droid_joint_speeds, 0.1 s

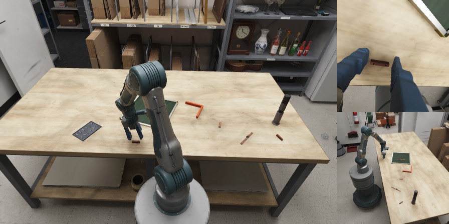R joints -36 19 123 -15 47 -132, 383 195 36, 0 -24 -97, -3 -97 24, 52. Torso joints 11. Base. Camera -472 14 926, 77 2 -63, 3 -100 1

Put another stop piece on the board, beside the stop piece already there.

[-0.01, 0.03, 0.04, -0.01, -0.06, 0.03, 0.42, 0.000, 0.000, 0.000, 0.00]
